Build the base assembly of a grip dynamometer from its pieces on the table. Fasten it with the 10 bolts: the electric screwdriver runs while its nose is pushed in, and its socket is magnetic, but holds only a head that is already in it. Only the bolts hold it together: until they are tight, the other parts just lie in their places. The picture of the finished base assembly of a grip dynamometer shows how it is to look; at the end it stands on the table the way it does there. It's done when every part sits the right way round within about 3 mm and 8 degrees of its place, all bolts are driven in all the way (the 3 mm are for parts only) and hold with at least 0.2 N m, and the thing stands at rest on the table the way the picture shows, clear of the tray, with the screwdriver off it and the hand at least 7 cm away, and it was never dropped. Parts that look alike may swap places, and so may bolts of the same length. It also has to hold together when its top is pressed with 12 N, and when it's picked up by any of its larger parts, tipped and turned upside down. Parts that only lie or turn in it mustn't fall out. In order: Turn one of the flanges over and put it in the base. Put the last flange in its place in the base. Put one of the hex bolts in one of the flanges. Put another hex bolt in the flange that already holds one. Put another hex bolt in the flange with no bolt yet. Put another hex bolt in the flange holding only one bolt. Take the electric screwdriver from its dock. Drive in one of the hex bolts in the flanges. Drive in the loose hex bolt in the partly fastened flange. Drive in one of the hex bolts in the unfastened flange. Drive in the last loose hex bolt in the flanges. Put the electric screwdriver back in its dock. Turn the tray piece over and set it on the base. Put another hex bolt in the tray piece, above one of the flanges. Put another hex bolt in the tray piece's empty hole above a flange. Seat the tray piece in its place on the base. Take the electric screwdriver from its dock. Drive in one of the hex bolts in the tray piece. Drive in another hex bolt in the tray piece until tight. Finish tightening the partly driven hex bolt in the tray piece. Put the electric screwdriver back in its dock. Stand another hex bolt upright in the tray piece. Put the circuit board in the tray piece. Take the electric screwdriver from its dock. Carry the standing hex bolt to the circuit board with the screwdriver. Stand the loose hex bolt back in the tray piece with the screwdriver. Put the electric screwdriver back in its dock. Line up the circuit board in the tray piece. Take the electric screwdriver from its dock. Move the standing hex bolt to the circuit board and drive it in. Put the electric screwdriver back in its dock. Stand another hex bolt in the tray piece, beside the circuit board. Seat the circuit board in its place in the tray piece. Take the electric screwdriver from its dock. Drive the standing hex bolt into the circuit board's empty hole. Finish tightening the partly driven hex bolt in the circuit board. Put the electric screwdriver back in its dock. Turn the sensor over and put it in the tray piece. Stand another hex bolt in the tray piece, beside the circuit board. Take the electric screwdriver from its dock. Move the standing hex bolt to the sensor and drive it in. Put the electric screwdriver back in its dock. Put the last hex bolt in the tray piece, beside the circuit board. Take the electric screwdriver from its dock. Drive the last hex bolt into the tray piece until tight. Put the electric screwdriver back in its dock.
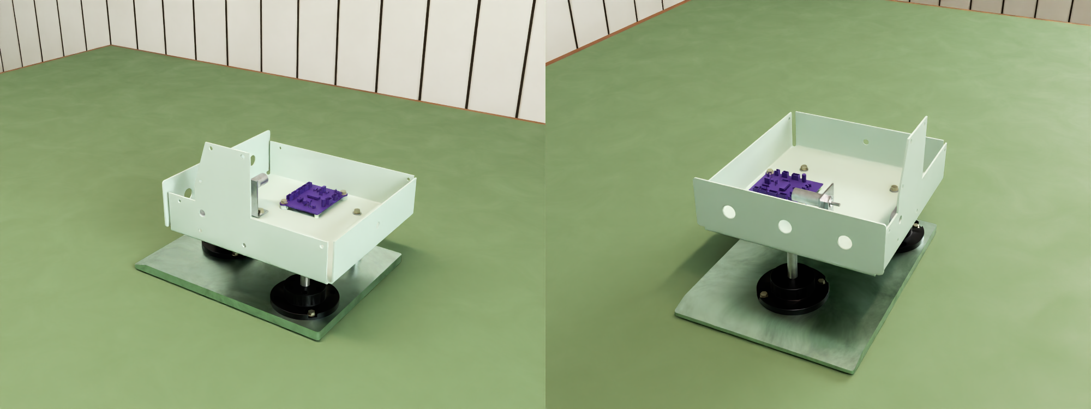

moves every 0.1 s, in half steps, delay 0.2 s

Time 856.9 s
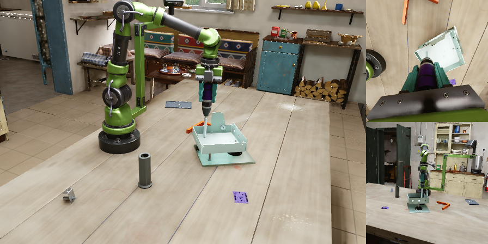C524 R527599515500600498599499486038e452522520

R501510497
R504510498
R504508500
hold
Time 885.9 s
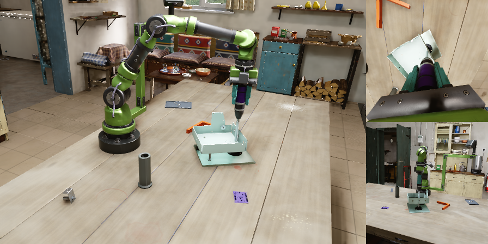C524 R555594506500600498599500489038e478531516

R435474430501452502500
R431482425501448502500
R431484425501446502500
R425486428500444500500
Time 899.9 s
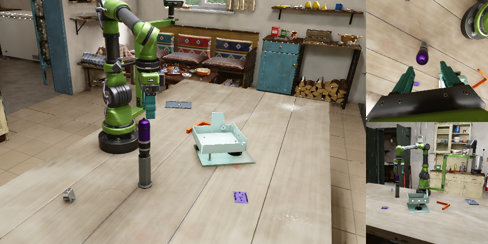C524 R483592463501600502472499596059e437521524

R570530576504484498497
R568532577506484498494
R564532581506482498500
R561532585505482496500
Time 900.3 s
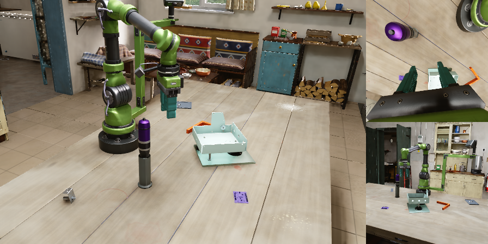C524 R496597477502600504462497592050e438521524

R558532588503484497500
R554530590503484497495
R547528593505484496500
R539528596505486496500
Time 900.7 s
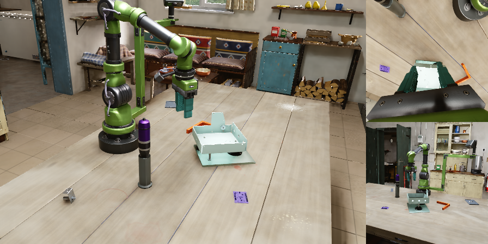C524 R508604496503600507451495587045e440521523

R530528598503486497500
R524526601503486497496
R520524602503486497500
R519524605503486497500
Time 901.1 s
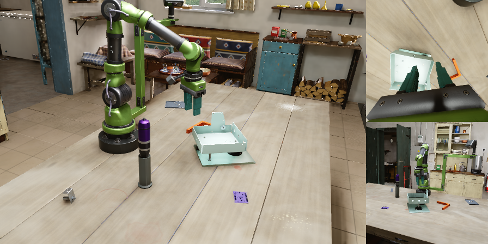C524 R515611519504599510441495580041e443521523

R517524606505486496500
R516526607505486496497
R517526604504486498500
R518524601503486497500
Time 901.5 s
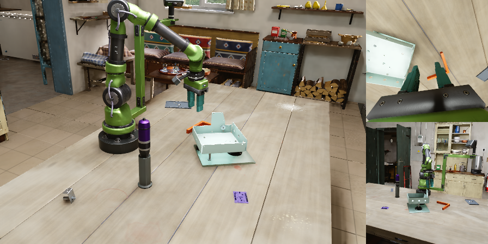C524 R519616539506599512433495574038e448521523

R513526601503486497500
R510526604505486496497
R504526605505486496500
R500526605503486497500
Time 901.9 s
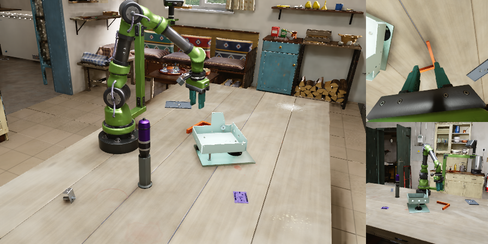C524 R521621561506599515426494567035e459523524

R493526603502486495500
R488524603504488494500
R483522601505488496500
R480522600503486497503
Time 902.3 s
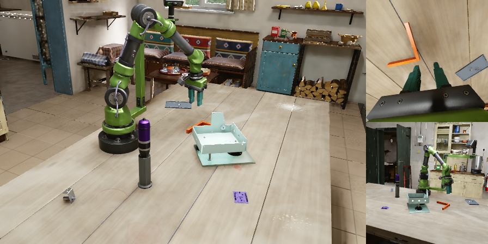C524 R519627587507598518419495558035e469526530

R476524600503486497500
R469526599503488497500
R463526597503488497500
R458524594502486495495
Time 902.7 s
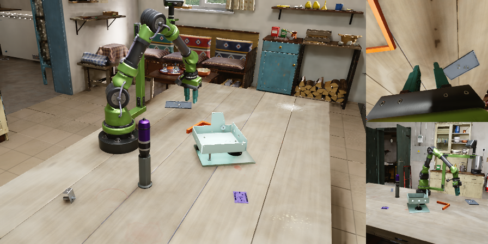C524 R514632605507598520414496551038e476531540

R456524595502486495500e520532552
R456526595503488497500e531540547
R456526595503488497505e534546548
R454524594505488496500e529550551
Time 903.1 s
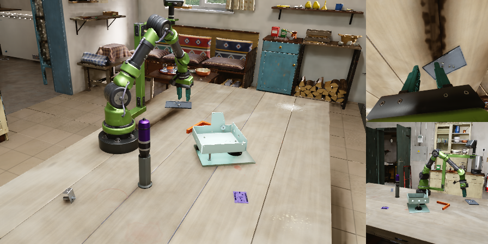C524 R505637626508597522410498543033e480538551

R458522588505490496500e523550549
R462520578503490497500e518550547
R474520555e515542535
R488522532502496499500e516534521
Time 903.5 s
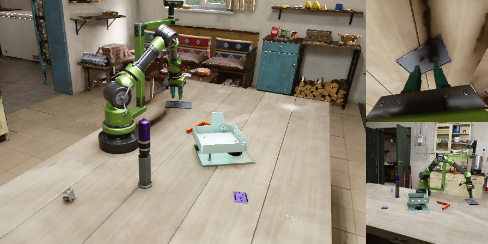C524 R496642644509596525406499535033e485549562

R497516514
hold
hold
hold
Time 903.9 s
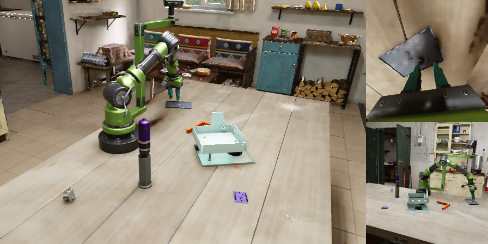C524 R494645649509596526406500533033e487554565

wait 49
R500502500500500500480
R501504502e507508501
R502508504
R502512504e511516504
R502516506
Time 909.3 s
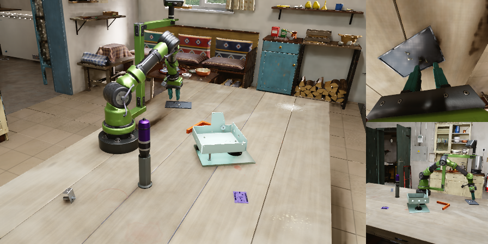C524 R494646649508596526406499533029e488555565

R502516506e512518503
R501514506
R502510504e510516502
R499510503
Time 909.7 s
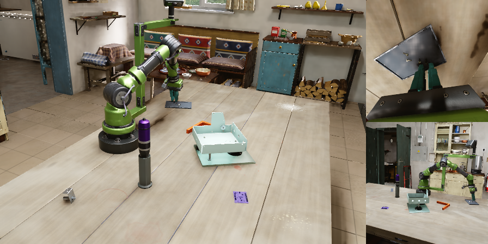C524 R495649650508596526406499533013e491558566

R501508502e511514500
R501506502
hold
hold
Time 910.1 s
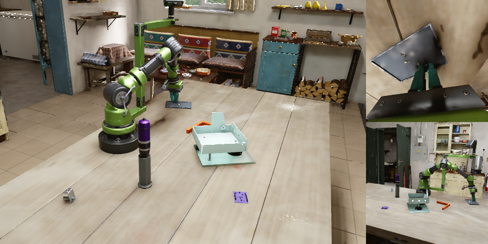C524 R495651651508596526406499533012e492561566

R500500500499500498488
hold
R500500500500500500500
hold
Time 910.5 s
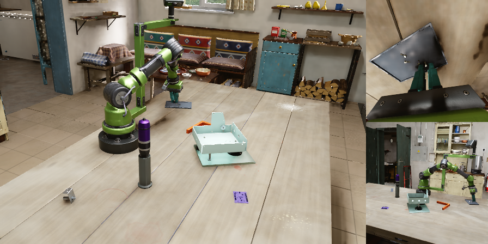C524 R495651651509596525406500533013e492561567

hold
hold
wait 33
R500494500e507502495
R501476497500502500500e510498487
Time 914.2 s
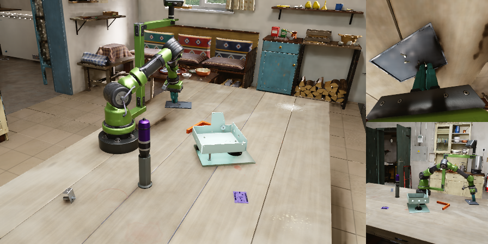C524 R495651651509596525406500533006e492561567

R509466481498510501500
R520474450496528502500e507472462
R531490421495546504500
R536498406497558503500
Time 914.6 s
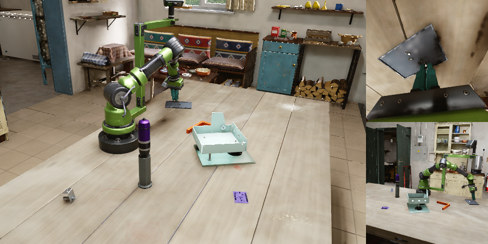C524 R497645646511597524409500542006e494558562

R536502397496562502500e486448452
R533502394496564502500
R530502393497564499500
R525504396499564498500
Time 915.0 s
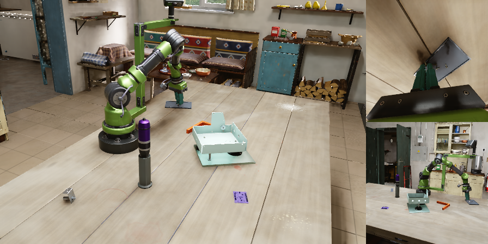C524 R505646622518597514441499580006e492548551

R521504402501562497500
R516504412501556497500
R512508427500544496500
R506514454499528498500
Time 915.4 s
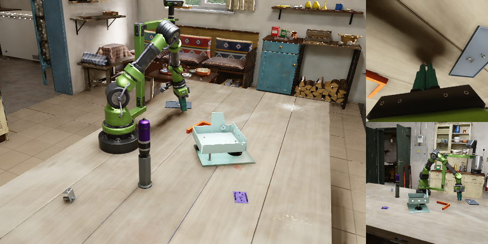C524 R509646604524597507475499597006e486539543

R504518479499514498500
R503518492
R499516498
R498512501
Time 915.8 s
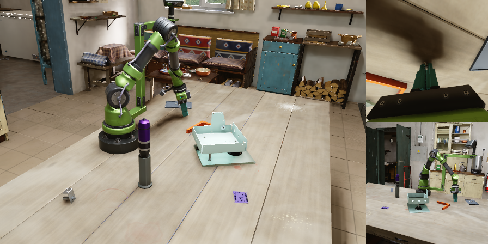C524 R510650597526597503489500599006e485538542

R501508502
R501506502
R500504500500500500514
R500502500500500500506
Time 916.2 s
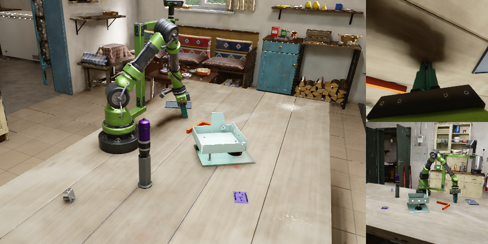C524 R510651597526597503488500599006e486539543

hold
hold
hold
hold
R499500498502500504503
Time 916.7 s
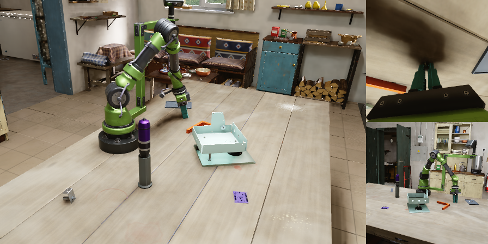C524 R510651598526597503488500599012e486539544

R497492499500500511500
R496486500498500520506
R496488500495500535500
R493494499494500546500e559544466
R491496500494500553500
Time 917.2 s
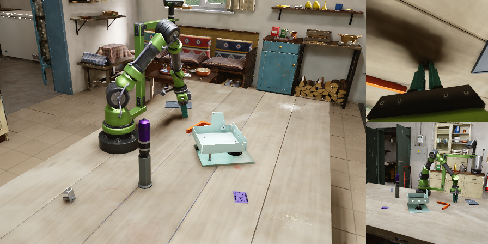C524 R509649597512599502489500599018e491541539

R491494500495500554505
R491494500495500554500
R491492500495500554503
R493492499495500554500
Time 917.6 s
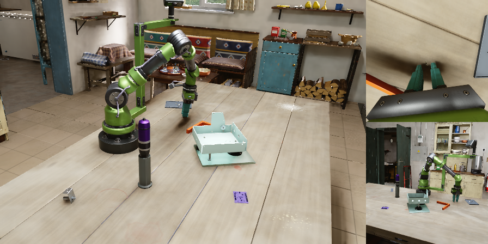C524 R508648597473596498489499599023e503554535

R493490499495500554500
R493490499494500553500
R495488498494500553505
R495488498495498550500
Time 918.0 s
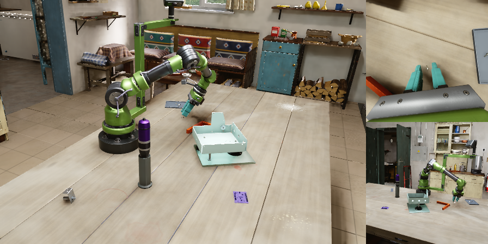C524 R506646597442581495490499599026e510567538

R496488500495500544500
R496492502495500533500
R498494501497500523500
hold
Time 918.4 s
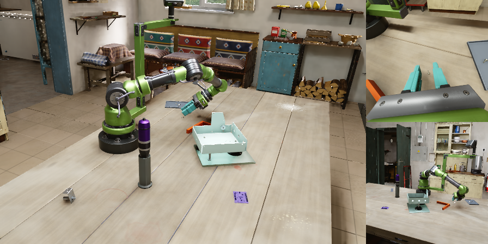C524 R506644597417555492490500599031e513580543

R500500500501500502504
hold
R500500500
hold
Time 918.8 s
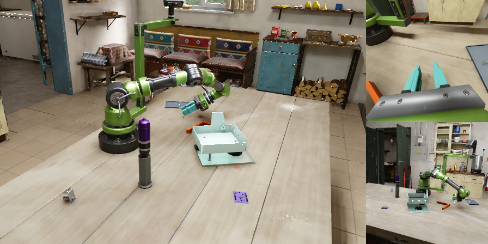C524 R506644597414551491490499599031e513582544

R500500500500500500503
R500500500500500500497
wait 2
R500500500500500500507
hold
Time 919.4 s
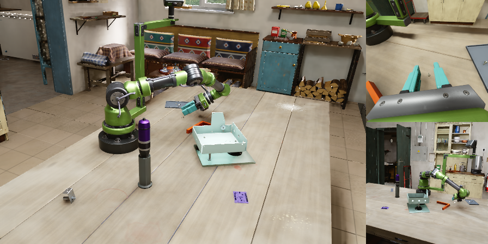C524 R506644597414551491490499599033e513582544

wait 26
R500500500500500500480
R500502500500498500500
R498506501500496500500
R498512501500494500500
R500516500500490500500
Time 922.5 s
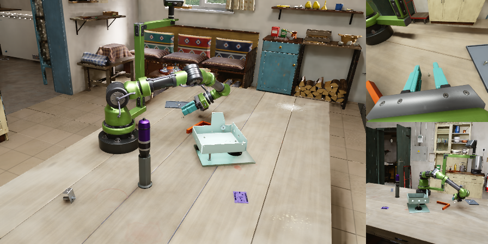C524 R505645597415551490488499599032e513583545

R499516498500490500500
R497516499500490500500
R498516501500492500500
R498514501500492500500
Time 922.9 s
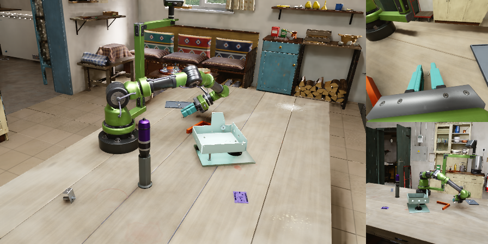C524 R505648597415551484480499598012e512585548

R497510499
R500508500500496500500
R500506500
R500506500499498498487
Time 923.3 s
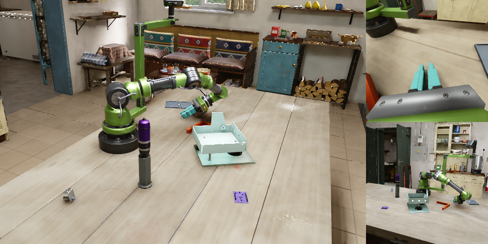C524 R505649597416550480477499597013e512587551

hold
hold
hold
hold
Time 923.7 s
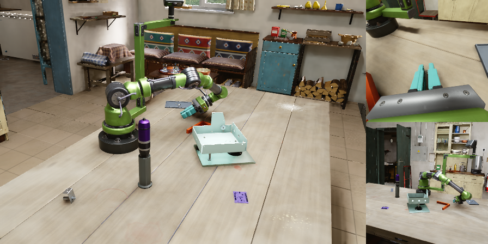C524 R505649597416551480477500597007e512587551

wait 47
R499502498
R498482496
R499460487498502496500e502466475
R501446462491508489500
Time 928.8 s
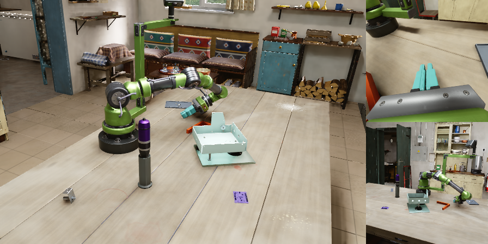C524 R505649596416551480476500597006e512586551

R501444436483514481500
R500442419478518475500
R499440411477518473500
R501442408477520473500e456398423
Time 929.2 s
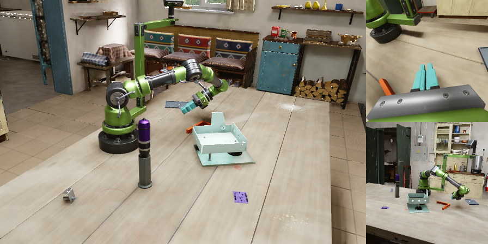C524 R505637585422560482486512598006e511569537

R503446407477524471500
R506454404476528469500
R509462400474532465500
R514470396473536464500
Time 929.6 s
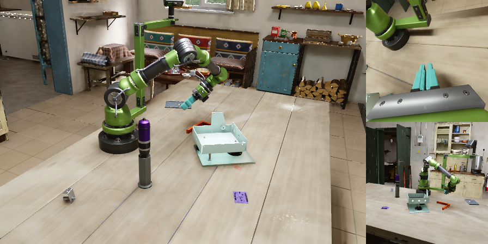C524 R505627568432571483504527596006e499547522

R517480394474540461500
R521494393478544459500
R526504393480548459500
R531508395483548460500
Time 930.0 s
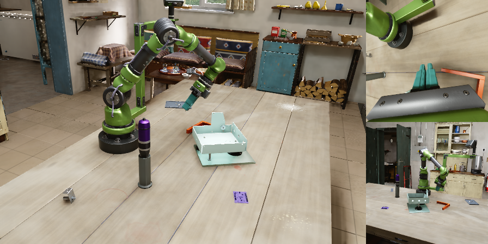C524 R509622543452587487544537582006e480532515

R538508396485548461500
R545506398490548463500
R550508400493548464500
R553510401496546465500e482498477
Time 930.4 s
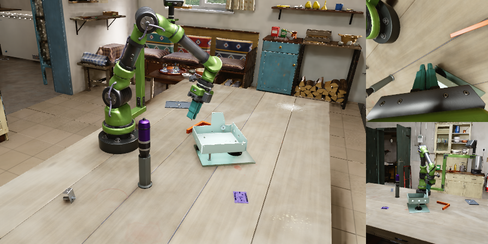C524 R515623523472595490575528559006e467526512

R553510407497544468500
R550512415501540471500
R543516427500532476500
R527526456501520487500
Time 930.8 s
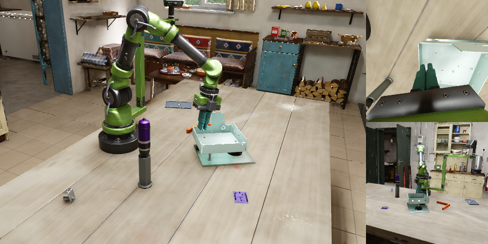C524 R527625503493600494595509530006e465526507

R512528486
R502520499501500497500
hold
hold
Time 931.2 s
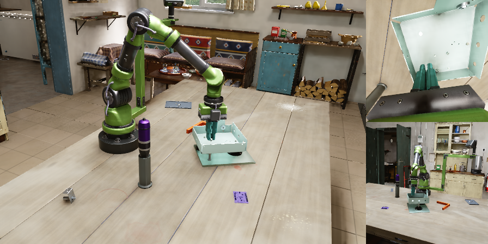C524 R531630495501600496598500518006e468528504

hold
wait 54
R500502500
R500510500
R500518500
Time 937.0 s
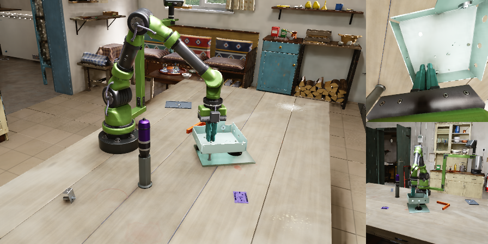C524 R531631495502600496598499518006e467528504

R500522500
R500520500
R500516500
R500510500
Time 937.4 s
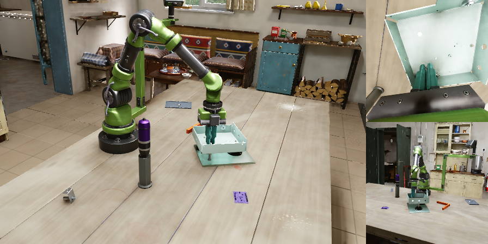C524 R531634495502600496598499518006e469529503

R500508500
hold
R500504500
hold
